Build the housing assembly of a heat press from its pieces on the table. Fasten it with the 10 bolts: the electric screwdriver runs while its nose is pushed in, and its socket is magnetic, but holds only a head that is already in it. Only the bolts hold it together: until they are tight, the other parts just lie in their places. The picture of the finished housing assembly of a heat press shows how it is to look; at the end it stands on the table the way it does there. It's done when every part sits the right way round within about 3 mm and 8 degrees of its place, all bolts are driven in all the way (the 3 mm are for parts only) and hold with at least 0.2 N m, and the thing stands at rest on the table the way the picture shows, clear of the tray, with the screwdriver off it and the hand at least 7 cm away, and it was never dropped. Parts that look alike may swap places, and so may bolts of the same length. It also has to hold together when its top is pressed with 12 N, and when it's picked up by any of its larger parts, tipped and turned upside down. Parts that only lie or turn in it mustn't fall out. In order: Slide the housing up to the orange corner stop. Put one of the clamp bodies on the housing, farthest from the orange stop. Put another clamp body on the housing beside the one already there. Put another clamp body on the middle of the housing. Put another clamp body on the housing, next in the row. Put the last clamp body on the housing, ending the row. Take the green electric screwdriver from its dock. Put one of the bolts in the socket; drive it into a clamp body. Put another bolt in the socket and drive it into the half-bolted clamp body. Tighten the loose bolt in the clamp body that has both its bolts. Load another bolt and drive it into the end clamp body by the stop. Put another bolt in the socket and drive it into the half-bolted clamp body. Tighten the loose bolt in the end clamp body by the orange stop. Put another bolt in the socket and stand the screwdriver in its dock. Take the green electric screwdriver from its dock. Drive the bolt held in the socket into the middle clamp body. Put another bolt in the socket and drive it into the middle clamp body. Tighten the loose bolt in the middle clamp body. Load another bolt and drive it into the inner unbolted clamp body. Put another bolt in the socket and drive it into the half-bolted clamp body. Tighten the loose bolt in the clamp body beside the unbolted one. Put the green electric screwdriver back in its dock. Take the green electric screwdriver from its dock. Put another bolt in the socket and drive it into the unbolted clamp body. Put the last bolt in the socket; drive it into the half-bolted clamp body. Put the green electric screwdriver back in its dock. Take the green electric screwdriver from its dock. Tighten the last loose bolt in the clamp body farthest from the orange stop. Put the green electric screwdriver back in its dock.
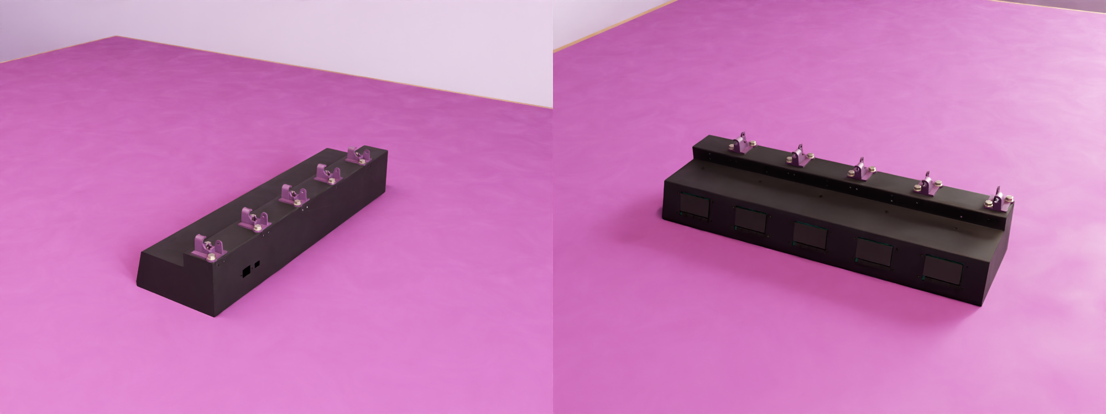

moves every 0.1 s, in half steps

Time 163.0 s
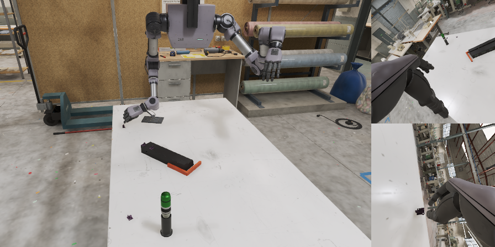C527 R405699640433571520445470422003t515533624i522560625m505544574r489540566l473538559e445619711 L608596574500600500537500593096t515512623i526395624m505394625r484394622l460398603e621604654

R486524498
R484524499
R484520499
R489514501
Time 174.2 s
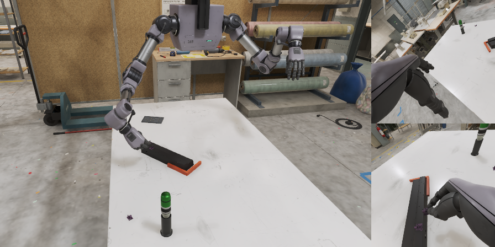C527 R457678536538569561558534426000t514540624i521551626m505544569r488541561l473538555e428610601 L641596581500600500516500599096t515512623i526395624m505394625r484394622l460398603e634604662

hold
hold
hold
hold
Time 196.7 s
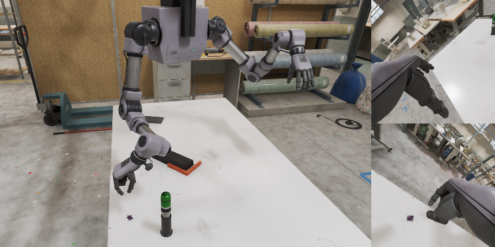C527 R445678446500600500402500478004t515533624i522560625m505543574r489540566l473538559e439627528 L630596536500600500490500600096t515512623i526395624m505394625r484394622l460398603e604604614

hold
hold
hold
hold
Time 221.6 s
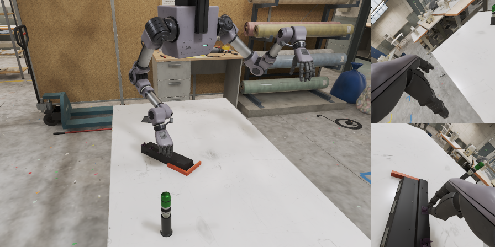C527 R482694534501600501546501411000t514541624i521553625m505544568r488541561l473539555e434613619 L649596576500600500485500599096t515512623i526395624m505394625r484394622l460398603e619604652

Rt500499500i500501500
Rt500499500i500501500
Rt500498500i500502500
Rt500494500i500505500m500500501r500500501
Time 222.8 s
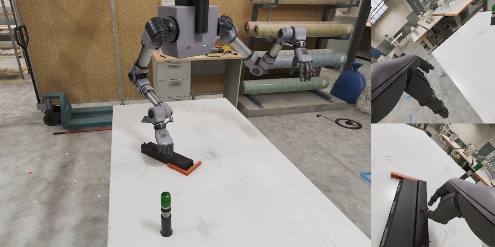C527 R482692534501600501546500411003t515533624i522559625m505543574r489540566l473538559e433613619 L649596576500600500485500599096t515512623i526395624m505394625r484394622l460398603e619604652

R491478498
R488476495
R487478494
R493482496
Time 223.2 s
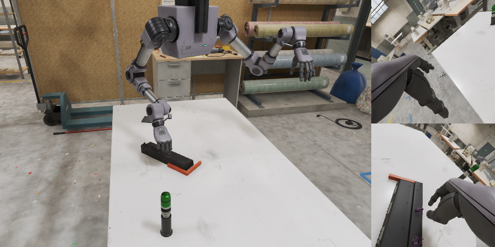C527 R480687533501600501546500411003t515533624i522559625m505543574r489540566l473538559e429611619 L649596576500600500485500599096t515512623i526395624m505394625r484394622l460398603e619604652

hold
R500498500
hold
hold
hold
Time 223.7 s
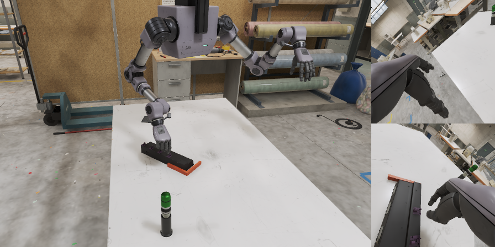C527 R479686533501600501546501411003t515533624i522559625m505543574r489540566l473538559e428610619 L649596576500600500485500599096t515512623i526395624m505394625r484394622l460398603e619604652

hold
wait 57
R499500499500498500500
R497494494501494501500
R494488486503490503500
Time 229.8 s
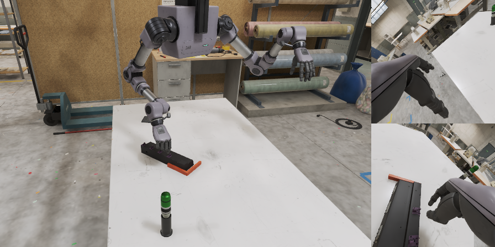C527 R479686532501600502548502412003t515533624i522559625m505543574r489540566l473538559e427610617 L649596576500600500485500599096t515512623i526395624m505394625r484394622l460398603e619604652

R490482475506484505500
R487478464509476508500
R484480458510470509500
R482484454510468509500
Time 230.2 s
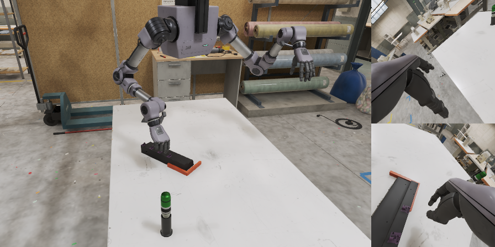C527 R476682524494600508563510423003t515533624i522559625m505543574r489540566l473538559e416609603 L648596576500600500485500599096t515512623i526395624m505394625r484394622l460398603e619604652

R480490450510466509500
R479496446509466508500
R479498443509466508500
R477498439509464505500
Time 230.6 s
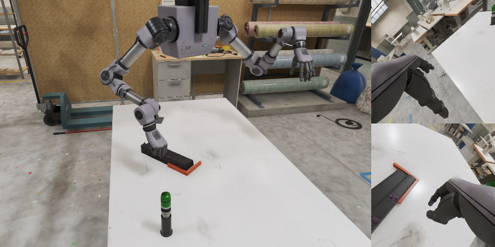C527 R471681513485598512580519443003t515533624i522559625m505543574r489540566l473538559e406604579 L649596576500600500485500599096t515512623i526395624m505394625r484394622l460398603e619604652

R474496433507464504500
R470492432506466503500
R471482434506466500500
R472474429504466498500
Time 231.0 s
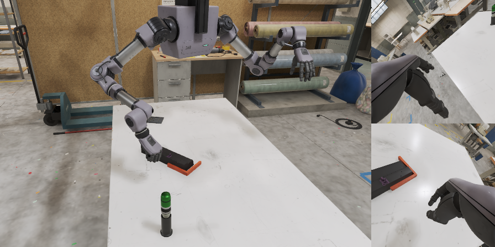C527 R464678498481597511592522467003t515533624i522559625m505543574r489540566l473538559e402594557 L649596576500600500485500599096t515512623i526395624m505394625r484394622l460398603e619604652

R473468425501468496500
R473466425500468492500
R470460422497470489500
R470452419494472486500
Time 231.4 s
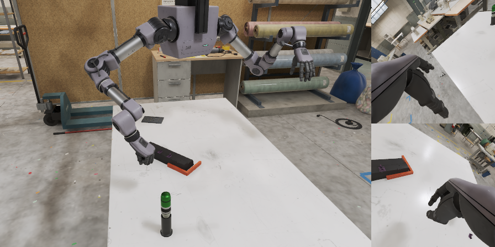C527 R458670481485599505598516489003t515533624i522559625m505543574r489540566l473538559e402583541 L649596576500600500485500599096t515512623i526395624m505394625r484394622l460398603e619604652

R475446421491474483500
R478444423486476482500
R479446425483478480500
R478450429482478481500
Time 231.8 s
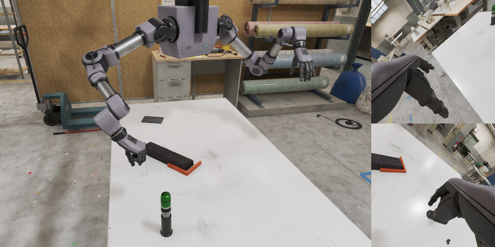C527 R454658464499600493600501506003t515533624i522559625m505543574r489540566l473538559e404575531 L649596576500600500485500599096t515512623i526395624m505394625r484394622l460398603e619604652

R480448433478480480500
R480446439478484480500
R480450447479486481500
R485456454481488483500
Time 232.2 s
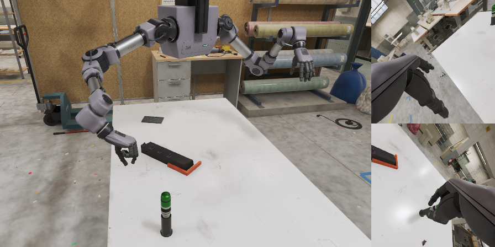C527 R450647450515596478598489519003t515533624i522559625m505543574r489540566l473538559e406571527 L649596576500600500485500599096t515512623i526395624m505394625r484394622l460398603e619604652

R491468468484492488500
R496482480488494492500
R498494490
hold
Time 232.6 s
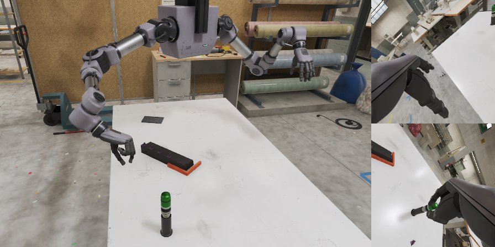C527 R450643446521594472596485523003t515533624i522559625m505543574r489540566l473538559e408572525 L649596576500600500485500599096t515512623i526395624m505394625r484394622l460398603e619604652

hold
hold
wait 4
B498494505
B496484513
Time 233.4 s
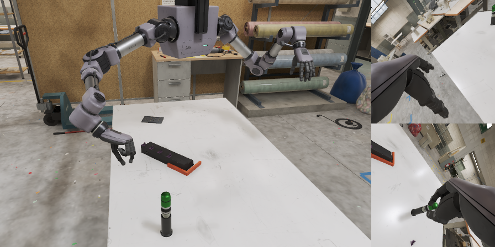C527 R450643446521594472596485524003t515533624i522559625m505543574r489540566l473538559e407572524 L648596577501600500485500599096t515512623i526395624m505394625r484394622l460398603e618604652

B493472521
B491461529
B489451537
B488444543
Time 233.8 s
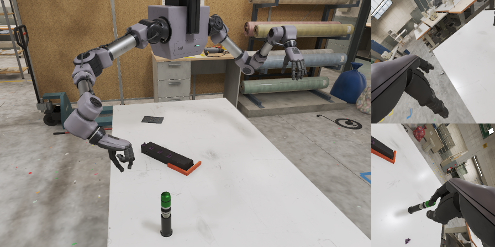C527 R451643435523594474594485532003t515533624i522559625m505543574r489540566l473538559e402572509 L637596582500600500477500597096t515512623i526395624m505394625r484394622l460398603e601604654

B487440546
B486436549
B486436549
B486437549
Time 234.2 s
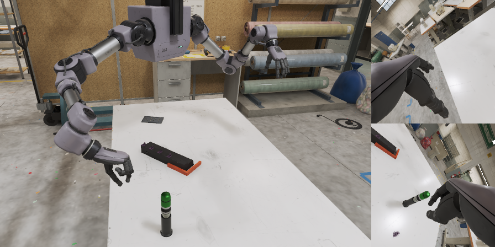C527 R453643416527594478588485545003t515533624i522559625m505543574r489540566l473538559e394572483 L617596588500600500463500593096t515512623i526395624m505394625r484394622l460398603e571604655

B487442545
B489449540
B491457534
B492465527
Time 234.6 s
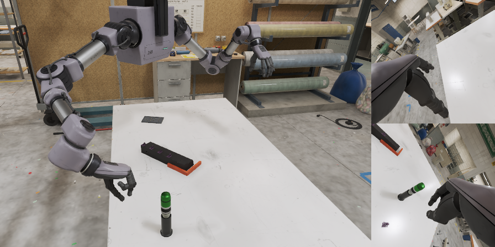C527 R459643400529594481582485555003t515533624i522559625m505543574r489540566l473538559e392572459 L600596591500600500451500587096t515512623i526395624m505394625r484394622l460398603e545604652

B494477518
B497488509
hold
hold
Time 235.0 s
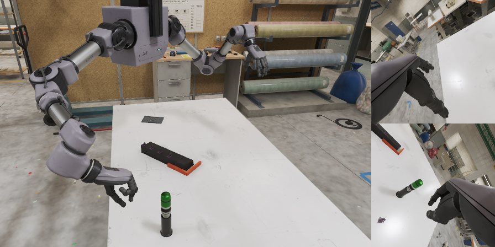C527 R460643395530594482580485558003t515533624i522559625m505543574r489540566l473538559e391572452 L594596591500600500449500586096t515512623i526395624m505394625r484394622l460398603e538604650

hold
hold
hold
hold
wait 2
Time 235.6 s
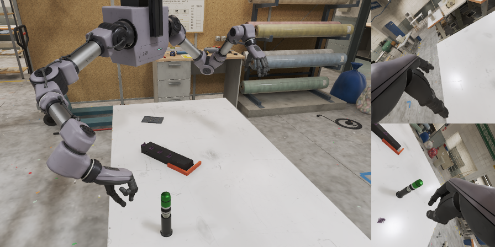C527 R460643396530594482580485558003t515533624i522559625m505543574r489540566l473538559e391572453 L595596592500600500449500586096t515512623i526395624m505394625r484394622l460398603e538604650

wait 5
R500502500 L500502500
R500512500 L500512500e500512500
R500526500 L500526500e500526500
R500538500e500538500 L500538500e501540499
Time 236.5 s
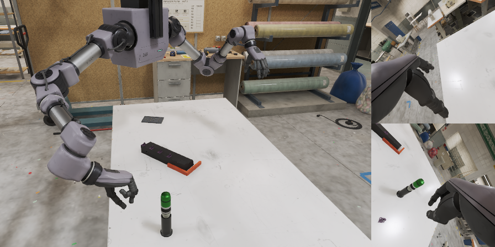C527 R460646396530594482580485558003t515533624i522559625m505543574r489540566l473538559e391575453 L595599591500600500449500586096t515512623i526395624m505394625r484394622l460398603e538607650

R500546500e499546499 L500546500e503548500
R500556500e499556499 L500556500e501558501
R500562500e499562499 L500562500e503564500
R500566500e497566497 L500566500e506572500
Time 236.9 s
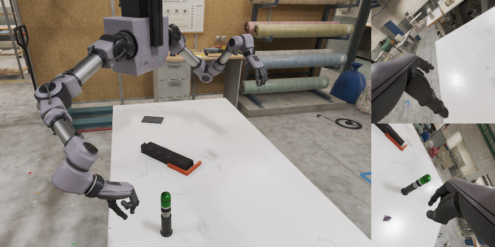C527 R460658396530594482580485558003t515533624i522559625m505543574r489540566l473538559e392587453 L595611591500600501449500586096t515512623i526395624m505394625r484394622l460398603e537618650

R500568500e494568495 L500568500e509576502
R500564500e491564492 L499564501e514578502
R501560499e490562491 L499560501e519580503
R500552497e485556489 L499552501e524576503
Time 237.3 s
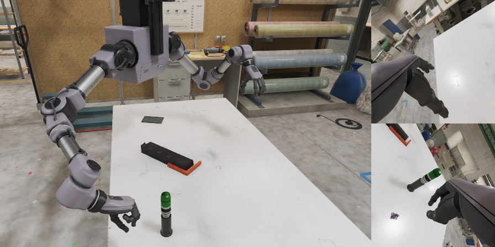C527 R460672396530594482580486558003t515533624i522559625m505543574r489540566l473538559e393600454 L595625591500600501449499586096t515512623i526395624m505394625r484394622l460398603e535629650

R501542499e484544488 L501542501e527568503
R501530499e482532487 L500528500e527556503
R501514499e484518488 L499514501e526538504
Re488506489 Le520524505
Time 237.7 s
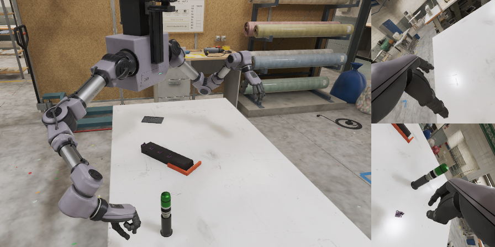C527 R460679396530594482580486558003t515533624i522559625m505543574r489540566l473538559e392607453 L595632591500600501449500586096t515512623i526395624m505394625r484394622l460398603e537638650

hold
hold
hold
hold
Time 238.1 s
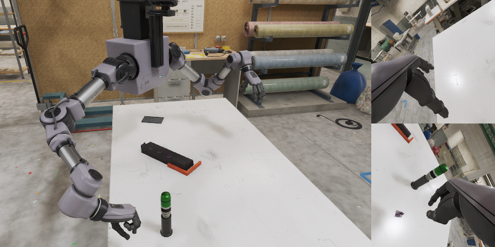C527 R460678396530594482580485558003t515533624i522559625m505543574r489540566l473538559e391607452 L595632592500600500449500586096t515512623i526395624m505394625r484394622l460398603e538639650

hold
hold
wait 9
R497508500
R496520502
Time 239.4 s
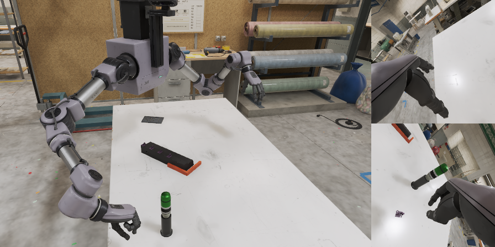C527 R460679396530594482580485558003t515533624i522559625m505543574r489540566l473538559e391608453 L594632592500600500449500586096t515512623i526395624m505394625r484394622l460398603e538639650

R496540502500502500500
R493556502
R490566502500502500500
R487566499
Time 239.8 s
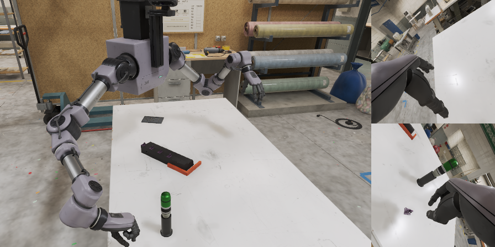C527 R459690396530594482581485557003t515533624i522559625m505543574r489540566l473538559e395617455 L594632592500600501449500586096t515512623i526395624m505394625r484394622l460398603e538639650

R489552501501502501500
R494534500
R497516497499502501500
R499506499
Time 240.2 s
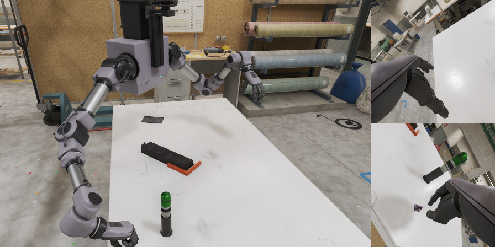C527 R457698396529594482581485556003t515533624i522559625m505543574r489540566l473538559e399623457 L594632592500600500449500586096t515512623i526395624m505394625r484394622l460398603e538639650

hold
hold
hold
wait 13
R499502501
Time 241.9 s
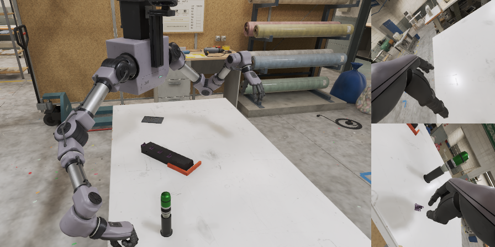C527 R457698396529594482582485556003t515533624i522559625m505543574r489540566l473538559e399623457 L594632592500600500449500586096t515512623i526395624m505394625r484394622l460398603e538639650

R496510507
R492518512
R492526515
R494530513
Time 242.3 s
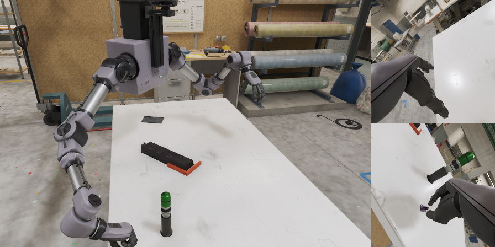C527 R455703398529594482582486556003t515533624i522559625m505543574r489540566l473538559e398624458 L594632592500600500449500586096t515512623i526395624m505394625r484394622l460398603e538639650

R499528507500498500500
R503522503
R504512498
R501508499
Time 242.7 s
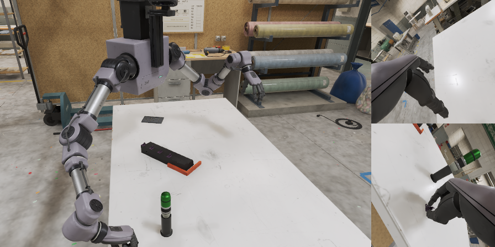C527 R456707399529594482581485557003t515533624i522559625m505543574r489540566l473538559e401627459 L595632592500600500449500586096t515512623i526395624m505394625r484394622l460398603e538639650

hold
hold
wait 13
Rt500504500i499496500
Rt500505500
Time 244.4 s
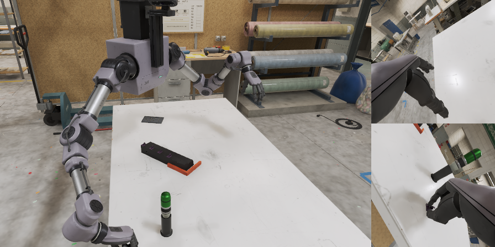C527 R456707399529594482581486557001t515535624i521558626m505543574r489540566l473538559e402627459 L594632592500600500449500586096t515512623i526395624m505394625r484394622l460398603e538639650

Ri499495500
Rt500504500i499495500
Rt500504500
Rt501501500i500498499
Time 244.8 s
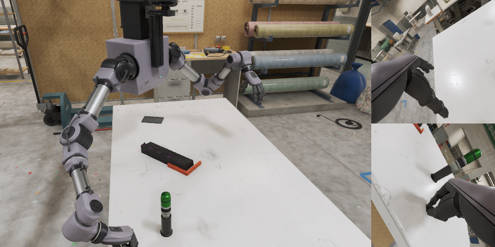C527 R456707399529594482581485557000t514538625i521554626m505543574r489540566l473538559e402627459 L594632592500600500449500586096t515512623i526395624m505394625r484394622l460398603e538639650

Rt501504499i500495498m500500499r500500498l500500499
Rm500500497r500500497l500500498
Rt501505498i500494498l500500497
Rm500500497r500500497
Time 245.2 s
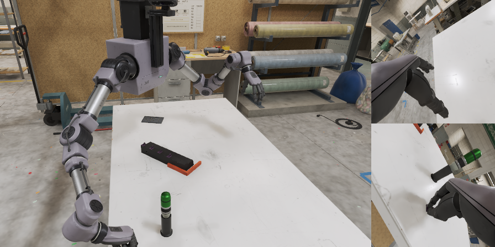C527 R456707399529594482581485557000t515539624i521552625m505543571r489540563l473538557e402627459 L594632592500600500449500586096t515512623i526395624m505394625r484394622l460398603e538639650

R500498500m500500497r500501498l500501498
R500494500r500501498
R500492500l500501499
R501488499t500504499
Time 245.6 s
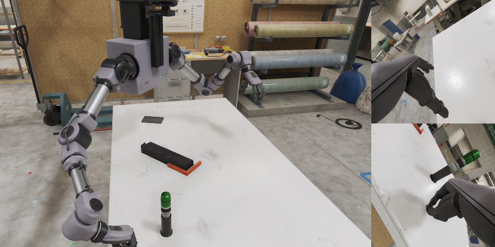C527 R456706399529594482581486557000t515540624i521551625m505543569r488541561l473539555e401627459 L594632592500600500449500586096t515512623i526395624m505394625r484394622l460398603e538639650

R500484500
R499482499
R499482501
R500482500t502503499
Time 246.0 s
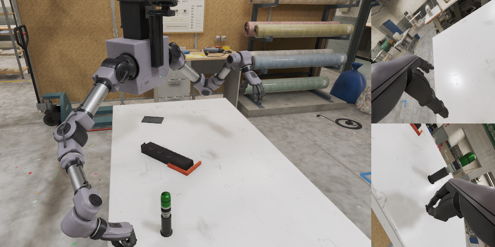C527 R456702399529594482581486557000t514540624i521551625m505543569r488541561l473539555e398624458 L594632592500600500449500586096t515512623i526395624m505394625r484394622l460398603e538639650

R501484501
R501488501
hold
R500498500
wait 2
